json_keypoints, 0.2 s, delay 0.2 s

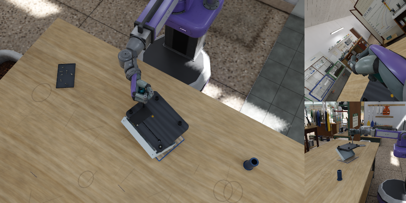R 666 249 343, -4 100 0, 99 4 10, 0, tips 36 65 102, 18 32 74, 6 29 74, -8 26 68, -20 27 71. Base. Camera 1023 477 1300, -33 -22 -92, -53 85 -2
{"arm": {"points": [670.0, 129.1, 343.6, 655.7, 248.6, 342.1, 675.6, 249.3, 344.1], "thumb": [35.8, 65.3, 101.9], "index": [18.3, 31.8, 74.1], "middle": [5.8, 28.8, 74.0], "ring": [-8.4, 26.0, 68.5], "little": [-19.6, 27.2, 70.5]}, "base": [0.0, 0.0, 0.000]}

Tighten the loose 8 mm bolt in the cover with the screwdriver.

{"arm": {"points": [669.8, 129.5, 342.1, 655.5, 249.0, 339.5, 675.4, 249.8, 341.5], "thumb": [34.0, 67.0, 100.6], "index": [18.6, 31.4, 73.3], "middle": [6.0, 28.8, 73.8], "ring": [-8.6, 29.0, 52.6], "little": [-17.5, 27.1, 49.5]}, "base": [0.1, 0.0, 0.000]}
